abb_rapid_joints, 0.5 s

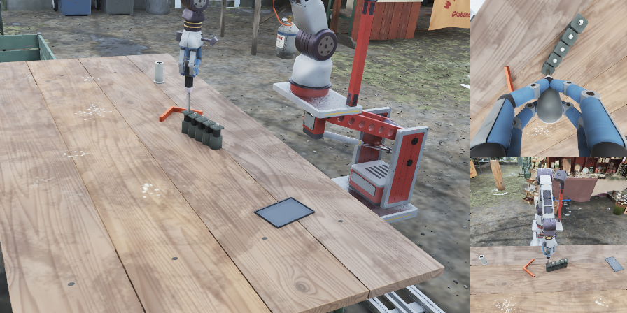R joints -4 25 101 -1 52 -46, 841 37 988, 3 -1 -100, 64 77 1, 0, tips 20 -6 143, 18 10 143, -18 12 144, -18 -11 145. Torso joints 380. Base. Camera 1535 1700 1544, -43 -79 -44, -89 44 7
MoveAbsJ [-4.2,25.1,101.0,-0.8,52.3,-45.7], vmax, fine, tool0;
g_MoveTo 0.1;
Set_thumb [19.9,-6.1,142.6];
Set_index [18.4,10.1,143.4];
Set_middle [-18.4,12.0,144.4];
Set_ring [-18.4,-11.3,144.8];
Set_torso [380.0];
Set_base [0.0,0.0,0.0];

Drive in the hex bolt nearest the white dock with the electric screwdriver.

MoveAbsJ [-4.2,26.5,101.8,-0.9,50.9,-45.3], vmax, fine, tool0;
g_MoveTo 0.0;
Set_thumb [17.9,18.1,126.9];
Set_index [18.4,-28.8,117.4];
Set_middle [-18.4,-28.6,116.2];
Set_ring [-18.4,31.4,114.5];
